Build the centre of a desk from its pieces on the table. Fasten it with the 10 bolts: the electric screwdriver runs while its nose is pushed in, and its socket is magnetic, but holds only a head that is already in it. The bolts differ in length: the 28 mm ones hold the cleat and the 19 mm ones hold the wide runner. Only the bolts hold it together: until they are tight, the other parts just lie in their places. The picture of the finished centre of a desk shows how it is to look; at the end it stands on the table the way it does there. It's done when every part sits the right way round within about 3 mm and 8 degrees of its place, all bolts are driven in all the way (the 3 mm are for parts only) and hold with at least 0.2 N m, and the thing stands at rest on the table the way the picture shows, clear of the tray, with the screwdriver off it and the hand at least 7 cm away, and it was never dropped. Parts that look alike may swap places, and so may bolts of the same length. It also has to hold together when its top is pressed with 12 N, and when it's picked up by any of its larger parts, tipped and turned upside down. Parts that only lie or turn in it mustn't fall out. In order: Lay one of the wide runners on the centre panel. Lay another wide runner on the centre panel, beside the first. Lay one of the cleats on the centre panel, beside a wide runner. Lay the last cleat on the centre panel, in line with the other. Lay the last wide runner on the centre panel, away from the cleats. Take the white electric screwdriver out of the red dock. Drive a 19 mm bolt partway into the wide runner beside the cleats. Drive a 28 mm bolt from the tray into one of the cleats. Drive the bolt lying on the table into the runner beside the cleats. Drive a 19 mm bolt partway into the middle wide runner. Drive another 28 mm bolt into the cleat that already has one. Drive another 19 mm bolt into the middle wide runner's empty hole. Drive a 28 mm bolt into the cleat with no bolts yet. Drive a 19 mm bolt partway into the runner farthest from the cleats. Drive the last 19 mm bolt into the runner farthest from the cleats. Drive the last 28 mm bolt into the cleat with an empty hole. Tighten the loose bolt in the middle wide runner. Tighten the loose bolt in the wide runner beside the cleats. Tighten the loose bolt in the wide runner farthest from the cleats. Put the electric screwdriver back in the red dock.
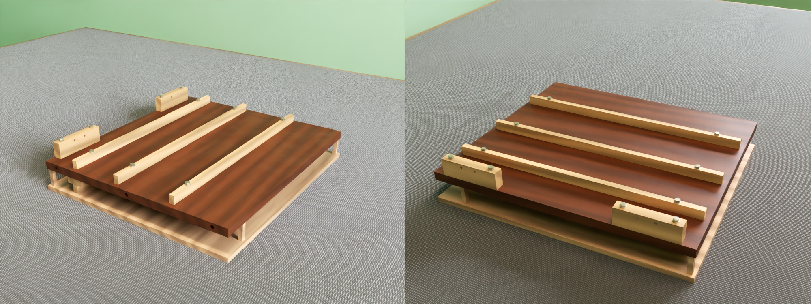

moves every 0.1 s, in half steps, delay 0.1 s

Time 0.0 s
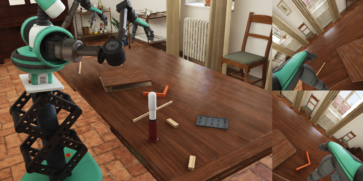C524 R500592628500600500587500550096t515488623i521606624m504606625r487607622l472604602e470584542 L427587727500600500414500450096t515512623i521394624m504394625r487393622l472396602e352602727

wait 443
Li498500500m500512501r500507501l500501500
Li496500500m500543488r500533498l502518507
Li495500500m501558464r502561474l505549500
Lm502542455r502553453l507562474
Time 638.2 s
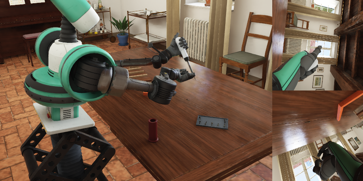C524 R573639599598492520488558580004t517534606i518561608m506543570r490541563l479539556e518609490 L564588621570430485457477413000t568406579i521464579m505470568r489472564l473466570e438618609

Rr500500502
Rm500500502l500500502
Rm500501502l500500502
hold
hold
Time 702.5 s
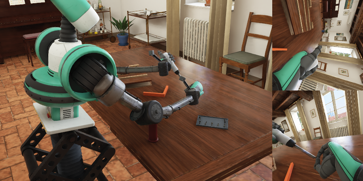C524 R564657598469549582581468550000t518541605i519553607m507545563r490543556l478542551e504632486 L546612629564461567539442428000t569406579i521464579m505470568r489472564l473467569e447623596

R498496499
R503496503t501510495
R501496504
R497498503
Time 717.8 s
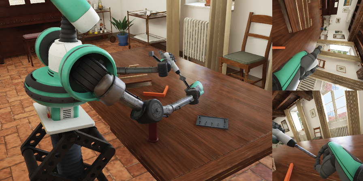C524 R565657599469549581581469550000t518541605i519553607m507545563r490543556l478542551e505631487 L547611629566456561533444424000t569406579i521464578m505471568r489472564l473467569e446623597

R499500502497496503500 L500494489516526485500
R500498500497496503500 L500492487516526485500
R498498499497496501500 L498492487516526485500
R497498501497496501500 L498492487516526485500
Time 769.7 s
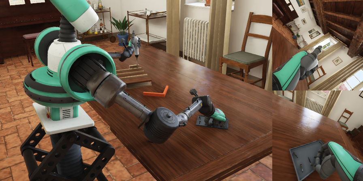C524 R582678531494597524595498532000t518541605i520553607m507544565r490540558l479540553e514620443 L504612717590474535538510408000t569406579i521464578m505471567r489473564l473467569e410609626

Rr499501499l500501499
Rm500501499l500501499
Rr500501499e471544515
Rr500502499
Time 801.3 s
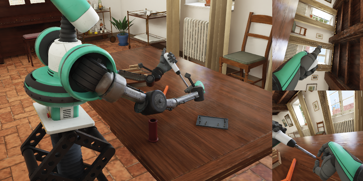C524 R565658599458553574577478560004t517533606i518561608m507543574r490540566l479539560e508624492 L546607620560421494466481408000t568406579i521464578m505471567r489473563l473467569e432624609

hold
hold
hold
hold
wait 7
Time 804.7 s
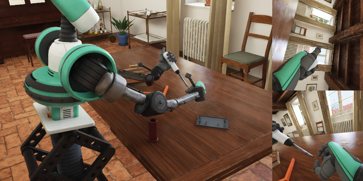C524 R567658596460555573578478559004t517533606i518561608m507543574r490540566l479539560e509625489 L545606621561421494466481408000t568406579i521464578m505471567r489473563l473467569e430624611

R506506441475518498500 L469476552504488512500
R502510435472522496500t500501500 L463480574507484517500
R498510435472522496500t501500500 L459488585509480522500
R498508435472522496500t500501500i500499500 L455492590510476525500e449474535
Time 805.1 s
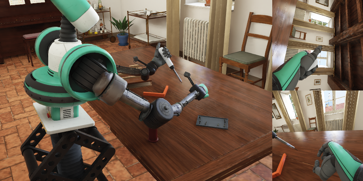C524 R569660584471567568585485551004t517533606i518561608m507543574r490540566l479539560e513626471 L539602632567426497475482405000t568406579i521464578m505471567r489473563l473467569e422620617

R499506436471522498500t500501500 L455492590510476525500
R504506436471524498500t500502499i500498499l500500499 L456492595510476525500
R510506438472524496500t501505498i501495498m500500498r500500497l500500498 L457492597510476525500e460470524
R510508438470524496500t500500501i499500500m500500501r500500501l500501500 L457490597508476524500
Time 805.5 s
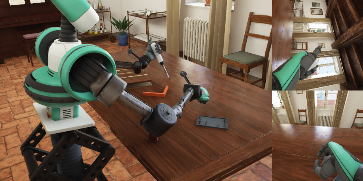C524 R569662570483581556592492539002t518534606i518560608m507543574r490540566l479539560e514625459 L530602652579439504495486401000t568406579i521464578m505471567r489473563l473467569e411615623

R508508437469524497500t500499501i500501501r500500501l500500501 L457486597508476524500
R505508438469524497500l500500501 L456488593510474525500
R505510438469524497500i500501500 L458488589510474527500e474470514
R505512438469522497500 L458490587508476526500
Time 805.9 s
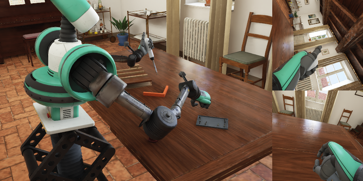C524 R571665556494592540597496524001t518535607i519559608m507543575r490540566l479539560e513625454 L521601673587454515515495401000t568406579i521464578m505471567r489473563l473467569e404609627

R507512439469522497500 L458490589508476524500
R506512441469524497500 L462496582509478522500
R506512443469524497500 L468504571507480522500
R504516446471522498500 L476510551505486517500
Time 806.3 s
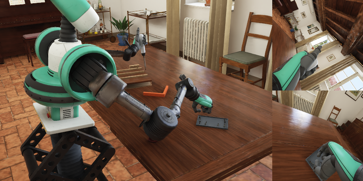C524 R572667543502598520600497508002t518535606i518560608m507543575r490540566l479539560e514624452 L513600692591468528531505405000t568406579i521464578m505471567r489473563l473467569e401605629

R502520454475518498500 L485514531503492510500
R499524466482514498500 L493516513501494504500
R499524478489508500500 L497514503
R502518488496504501500
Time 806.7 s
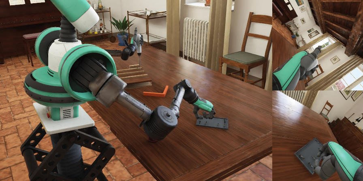C524 R573672533506600503600494495002t518535606i518560608m507543575r490540566l479539560e514624453 L509604700591474534537511408000t568406579i521464578m505471567r489473563l473467569e401605629

R502512494497502501500 L500500500499500502500
R501506498
R498502499
hold
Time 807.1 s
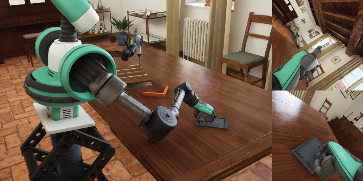C524 R574675532505600500600495493002t518535606i518560608m507543575r490540566l479539560e513625454 L509605700590475534538510408000t568406579i521464578m505471567r489473563l473467569e401605629

L499496497
hold
hold
hold
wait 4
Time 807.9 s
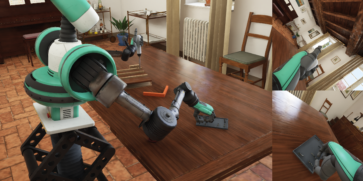C524 R573675532505600500600495494002t518535606i518560608m507543575r490540566l479539560e513625454 L509605700590475534538510408000t568406579i521464578m505471567r489473563l473467569e401605629

hold
hold
hold
hold
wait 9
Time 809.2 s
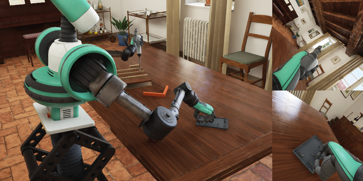C524 R573675532505600500600495494002t518535606i518560608m507543575r490540566l479539560e513625454 L509605700590475534538510408000t568406579i521464578m505471567r489473563l473467569e401605629

hold
hold
hold
hold
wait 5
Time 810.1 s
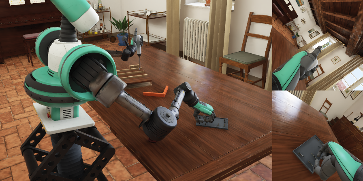C524 R573675532505600500600495494002t518535606i518560608m507543575r490540566l479539560e513625454 L509605700590475534538510408000t568406579i521464578m505471567r489473563l473467569e401605629

hold
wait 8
L501498498
L501498496
L502500494
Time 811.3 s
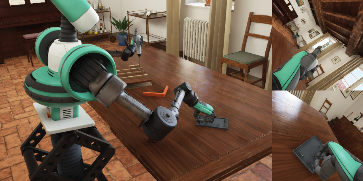C524 R573675532505600500600495494002t518535606i518560608m507543575r490540566l479539560e513625454 L509605700590475534538510408000t568406579i521464578m505471567r489473563l473467569e401605629

Le501494503
L501500496
hold
hold
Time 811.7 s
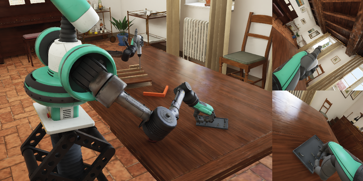C524 R573675532505600500600495494002t518535606i518560608m507543575r490540566l479539560e513625454 L509605699590475534538510408000t568406579i521464578m505471567r489473563l473467569e401605629

L498498499
hold
hold
hold
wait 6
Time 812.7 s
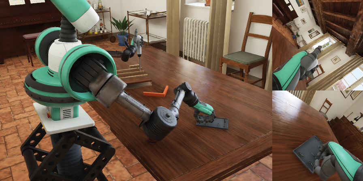C524 R573675532505600500600495494002t518535606i518560608m507543575r490540566l479539560e513625454 L509605699590475534538510408000t568406579i521464578m505471567r489473563l473467569e401605629

hold
hold
hold
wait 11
L501500498
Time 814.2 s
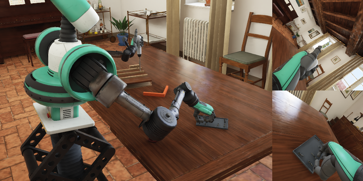C524 R573675532505600500600495494002t518535606i518560608m507543575r490540566l479539560e513625454 L509605699590475534538510408000t568406579i521464578m505471567r489473563l473467569e401605629

L501502498
L501504498
L498506499
L498508499
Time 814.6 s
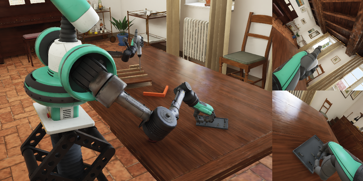C524 R573675532505600500600495494002t518535606i518560608m507543575r490540566l479539560e513625454 L509606699590475534538510408000t568406579i521464578m505471567r489473563l473467569e402605629

L500498500
hold
hold
hold
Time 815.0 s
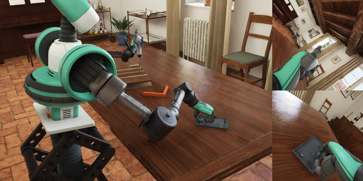C524 R573675532505600500600495494002t518535606i518560608m507543575r490540566l479539560e513625454 L509606699591475534538510408000t568406579i521464578m505471567r489473563l473467569e402605629

hold
hold
hold
hold
hold
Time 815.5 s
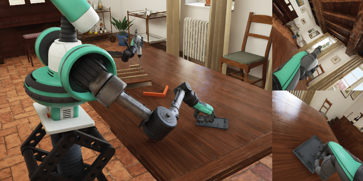C524 R573675532505600500600495494002t518535606i518560608m507543575r490540566l479539560e513625454 L509606699590475534538510408000t568406579i521464578m505471567r489473563l473467569e402605629

hold
hold
hold
hold
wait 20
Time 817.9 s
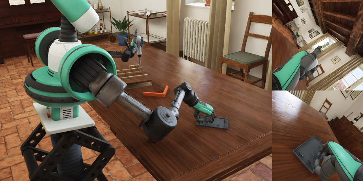C524 R573675532505600500600495494002t518535606i518560608m507543575r490540566l479539560e513625454 L509606699590475534538510408000t568406579i521464578m505471567r489473563l473467569e402605629

hold
hold
hold
hold
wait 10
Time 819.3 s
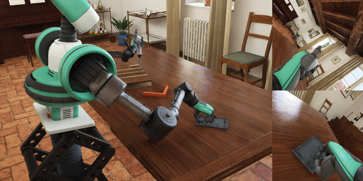C524 R573675532505600500600495494002t518535606i518560608m507543575r490540566l479539560e513625454 L509606699590475534538510408000t568406579i521464578m505471567r489473563l473467569e402605629

hold
L501496498
L500492500
L500490500
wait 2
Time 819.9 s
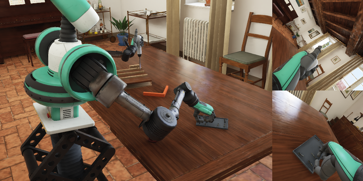C524 R573675532505600500600495494002t518535606i518560608m507543575r490540566l479539560e513625454 L510605699590475534538510408000t568406579i521464578m505471567r489473563l473467569e402605629

hold
hold
hold
hold
hold
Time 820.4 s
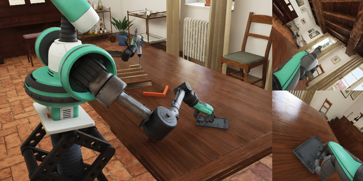C524 R573675532505600500600495494002t518535606i518560608m507543575r490540566l479539560e513625454 L510605699590475534538510408000t568406579i521464578m505471567r489473563l473467569e402605629

hold
hold
hold
hold
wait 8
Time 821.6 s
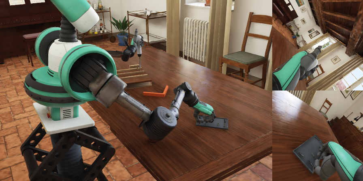C524 R573675532505600500600495494002t518535606i518560608m507543575r490540566l479539560e513625454 L510605699590475534538510408000t568406579i521464578m505471567r489473563l473467569e402605629

hold
hold
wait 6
L496496499
L495498496
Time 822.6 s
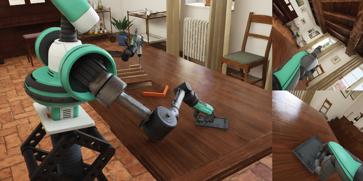C524 R573675532505600500600495494002t518535606i518560608m507543575r490540566l479539560e513625454 L510605699590475534538510408000t568406579i521464578m505471567r489473563l473467569e402605629

hold
L498500499
hold
hold
hold
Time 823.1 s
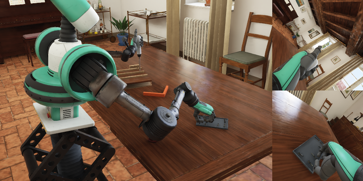C524 R573675532505600500600495494002t518535606i518560608m507543575r490540566l479539560e513625454 L509605699590475534538510408000t568406579i521464578m505471567r489473563l473467569e401605629

hold
hold
hold
hold
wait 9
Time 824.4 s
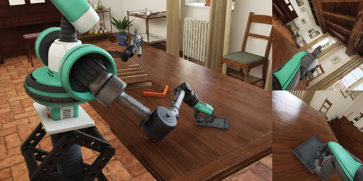C524 R573675532505600500600495494002t518535606i518560608m507543575r490540566l479539560e513625454 L509605699590475534538510408000t568406579i521464578m505471567r489473563l473467569e401605629

hold
hold
hold
hold
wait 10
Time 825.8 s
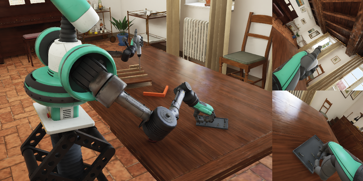C524 R573675532505600500600495494002t518535606i518560608m507543575r490540566l479539560e513625454 L509605699590475534538510408000t568406579i521464578m505471567r489473563l473467569e401605629

L500498500
L502500501
L502502501
L501504498
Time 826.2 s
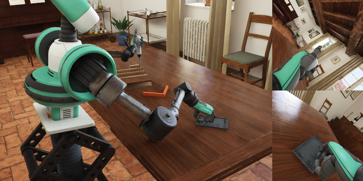C524 R573675532505600500600495494002t518535606i518560608m507543575r490540566l479539560e513625454 L509606699590475534538510408000t568406579i521464578m505471567r489473563l473467569e401605629

L501506498
L499506497
L500504500
L501502503
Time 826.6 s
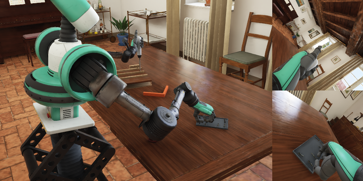C524 R573675532505600500600495494002t518535606i518560608m507543575r490540566l479539560e513625454 L509607699590475534538510408000t568406579i521464578m505471567r489473563l473467569e402606629

L501500504
L499502504
hold
L500502500
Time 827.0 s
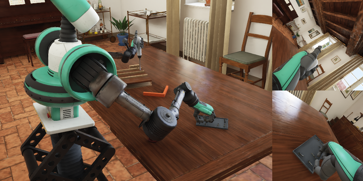C524 R573675532505600500600495494002t518535606i518560608m507543575r490540566l479539560e513625454 L509608700590475534538510408000t568406579i521464578m505471567r489473563l473467569e402606628

hold
L501500498
L500500500
hold
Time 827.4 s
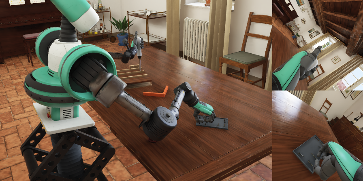C524 R573675532505600500600495494002t518535606i518560608m507543575r490540566l479539560e513625454 L509609700590475534538510408000t568406579i521464578m505471567r489473563l473467569e403606628

L498498499
hold
hold
hold
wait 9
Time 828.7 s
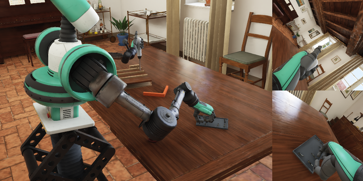C524 R573675532505600500600495494002t518535606i518560608m507543575r490540566l479539560e513625454 L509609700590475534538510408000t568406579i521464578m505471567r489473563l473467569e403607628

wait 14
L501502498
L501506498
L500508500
L500510500
L500512500
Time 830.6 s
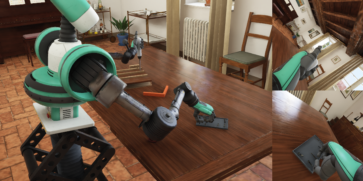C524 R573675531505600500600495494002t518535606i518560608m507543575r490540566l479539560e513625454 L509609700590475534538511408000t568406579i521464578m505471567r489473563l473467569e403607628

hold
L500510500
L500510500
L500512500
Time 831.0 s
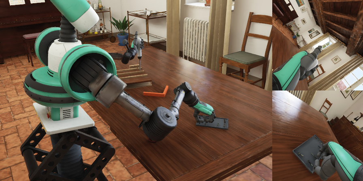C524 R573675531505600500600495494002t518535606i518560608m507543575r490540566l479539560e513625454 L509610700590475534538511408000t568406579i521464578m505471567r489473563l473467569e403607628

hold
L500512500
hold
L500512500
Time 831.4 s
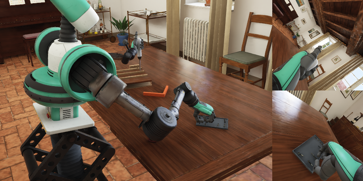C524 R573675531505600500600495494002t518535606i518560608m507543575r490540566l479539560e513625454 L509610700590475534538511408000t568406579i521464578m505471567r489473563l473467569e403607628

hold
L498514499
hold
L500512500
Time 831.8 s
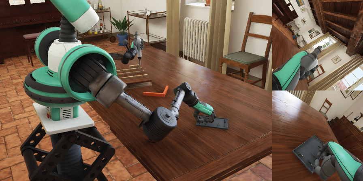C524 R573675531505600500600495494002t518535606i518560608m507543575r490540566l479539560e513625454 L509610700590475535538511408000t568406579i521464578m505471567r489473563l473467569e403607628

hold
L500514500
hold
hold
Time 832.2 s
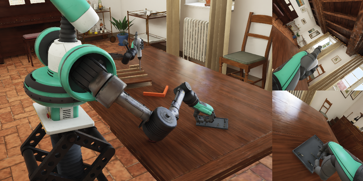C524 R573675531505600500600495494002t518535606i518560608m507543575r490540566l479539560e513625454 L509610700590475534538511408000t568406579i521464578m505471567r489473563l473467569e403607628

hold
hold
hold
hold
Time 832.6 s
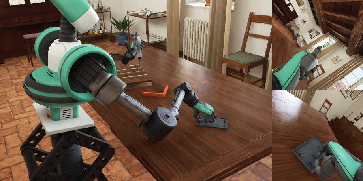C524 R573675531505600500600495494002t518535606i518560608m507543575r490540566l479539560e513625454 L509611700590475535538511408000t568406579i521464578m505471567r489473563l473467569e403607628

hold
hold
hold
hold
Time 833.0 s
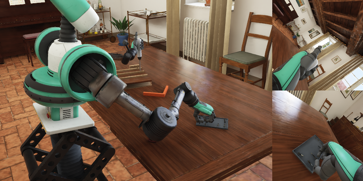C524 R573675531505600500600495494002t518535606i518560608m507543575r490540566l479539560e513625454 L509611700590475535538511408000t568406579i521464578m505471567r489473563l473467569e403607628

L500512500
hold
hold
L500504500
